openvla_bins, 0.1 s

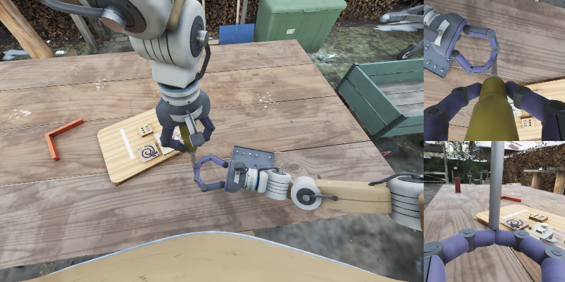R -53 80 514, -98 -16 10, 19 -82 54, 0, tips 0 -6 130, 0 5 130. L -48 7 397, 0 55 83, -92 32 -21, 22, tips 0 19 146, 0 -20 146. Base. Head 0 57. Camera 575, 0 -54 -84

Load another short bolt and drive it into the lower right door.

128 128 128 128 128 128 0 128 128 128 128 128 128 128 129 128 128 128 128 13 128 128 128 128 128 128 128 128 128 128 128
